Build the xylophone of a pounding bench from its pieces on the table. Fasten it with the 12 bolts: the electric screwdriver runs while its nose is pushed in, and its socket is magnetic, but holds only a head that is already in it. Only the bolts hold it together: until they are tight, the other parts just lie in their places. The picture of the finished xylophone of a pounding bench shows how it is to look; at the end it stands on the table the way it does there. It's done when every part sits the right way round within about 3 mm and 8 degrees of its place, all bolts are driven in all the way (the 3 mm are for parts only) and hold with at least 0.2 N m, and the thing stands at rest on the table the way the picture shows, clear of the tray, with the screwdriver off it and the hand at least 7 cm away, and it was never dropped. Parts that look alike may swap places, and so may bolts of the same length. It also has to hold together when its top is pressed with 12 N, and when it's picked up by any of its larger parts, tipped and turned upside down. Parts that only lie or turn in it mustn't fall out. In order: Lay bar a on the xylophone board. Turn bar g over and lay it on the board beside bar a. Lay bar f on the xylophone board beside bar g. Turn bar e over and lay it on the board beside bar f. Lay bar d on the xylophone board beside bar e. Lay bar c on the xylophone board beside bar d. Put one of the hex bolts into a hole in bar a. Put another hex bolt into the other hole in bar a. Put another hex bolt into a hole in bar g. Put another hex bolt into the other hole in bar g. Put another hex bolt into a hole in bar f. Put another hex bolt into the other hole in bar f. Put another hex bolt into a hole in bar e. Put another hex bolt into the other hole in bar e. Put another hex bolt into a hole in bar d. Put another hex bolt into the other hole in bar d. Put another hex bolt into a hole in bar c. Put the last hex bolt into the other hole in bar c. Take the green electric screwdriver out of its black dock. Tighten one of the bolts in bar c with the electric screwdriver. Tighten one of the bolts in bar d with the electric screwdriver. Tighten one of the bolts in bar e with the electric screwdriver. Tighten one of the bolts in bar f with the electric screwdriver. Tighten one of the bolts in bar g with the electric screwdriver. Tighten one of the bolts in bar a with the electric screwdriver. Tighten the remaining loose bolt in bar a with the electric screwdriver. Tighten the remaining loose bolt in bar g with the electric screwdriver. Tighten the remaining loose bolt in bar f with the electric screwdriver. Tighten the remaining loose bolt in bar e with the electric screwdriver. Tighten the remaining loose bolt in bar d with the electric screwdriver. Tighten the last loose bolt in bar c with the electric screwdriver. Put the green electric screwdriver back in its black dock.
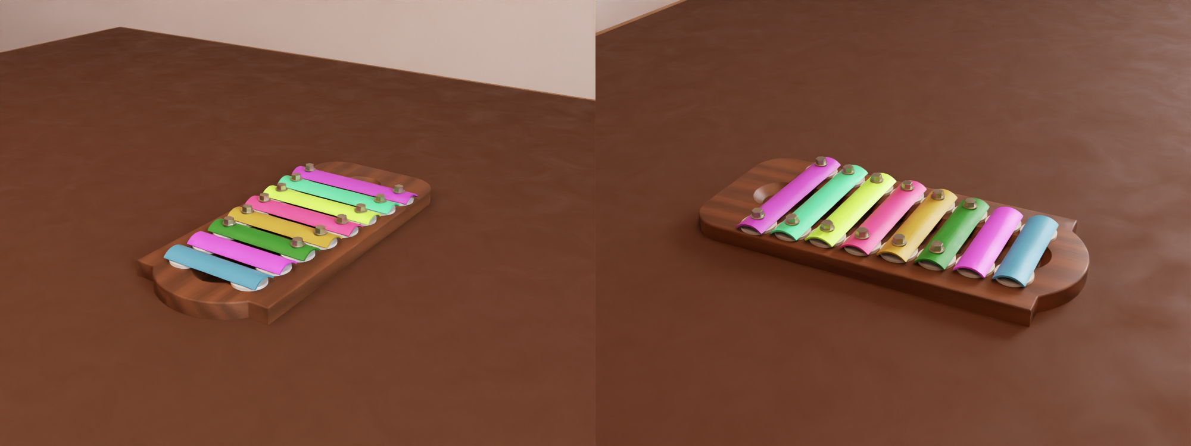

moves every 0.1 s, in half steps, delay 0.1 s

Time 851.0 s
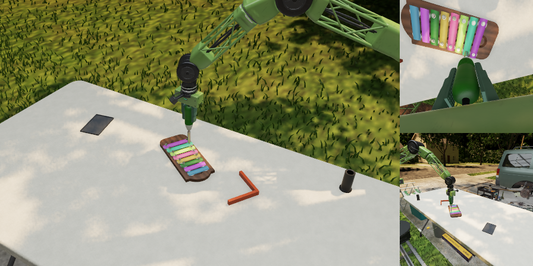C536 R488746612500600501418499557036e578607603

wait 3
R502506501
R500510500
R500512500
hold
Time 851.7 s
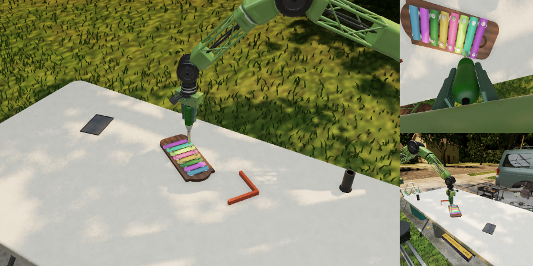C536 R488746612500600501418500557036e577608603

R500510500
hold
hold
R502510501
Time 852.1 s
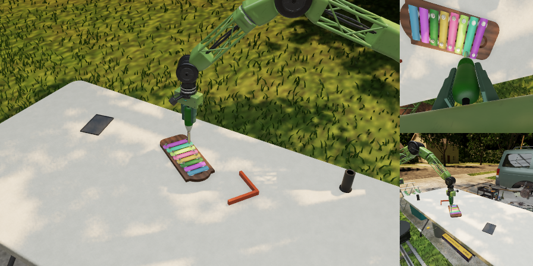C536 R488747612501600502418500557036e577608603

hold
R501510498
R501512498
hold
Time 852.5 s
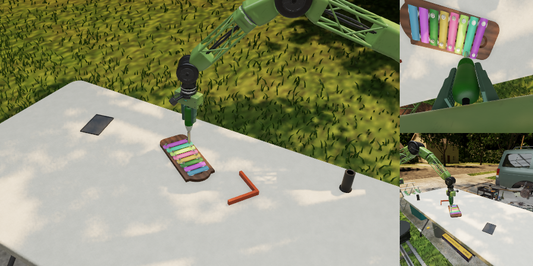C536 R488747611501600502418499557036e577608603

hold
hold
R502510501
R502510501
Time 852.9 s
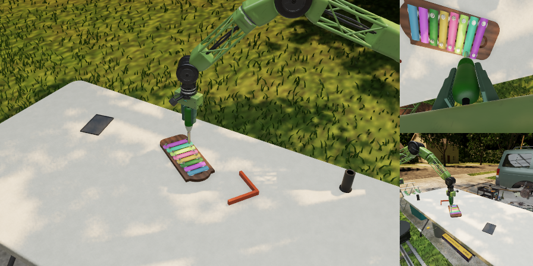C536 R488747612500600502418499557036e577608603

R502510501
hold
R500510500
hold
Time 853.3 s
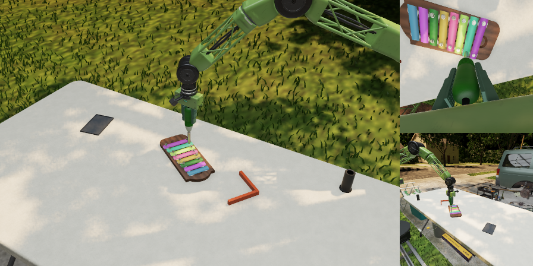C536 R488747612500600502418499557036e577608603

R502512501
hold
R501510502
hold
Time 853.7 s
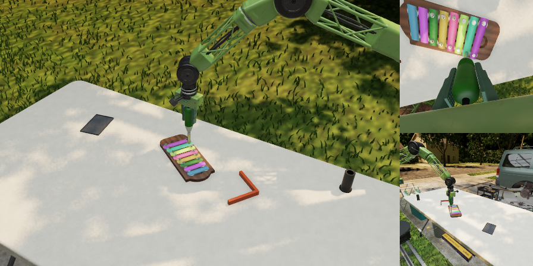C536 R488748612500600501418499557036e577609603

hold
hold
hold
hold
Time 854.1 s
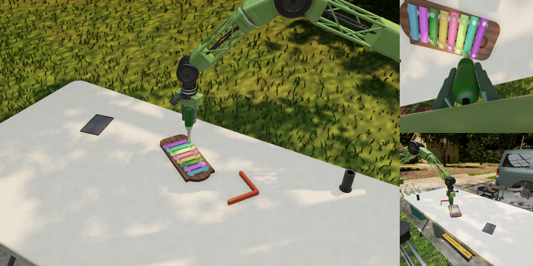C536 R488748612500600501417500556036e577609603

hold
hold
hold
R502504501
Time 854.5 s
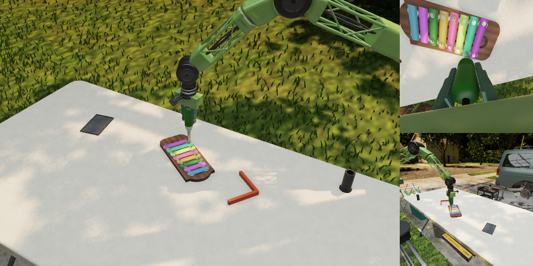C536 R488748612500600501418500557036e577609603

R502496501
R501494502
R499496502
hold
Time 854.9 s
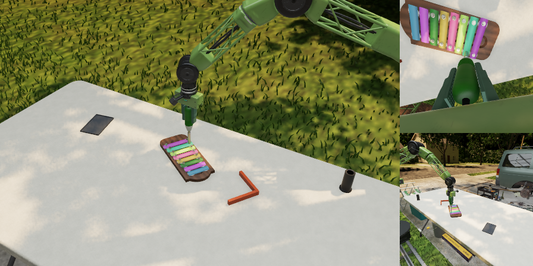C536 R488747612501600501418500557036e577608603

R498494499
R501494498
R500494500
hold
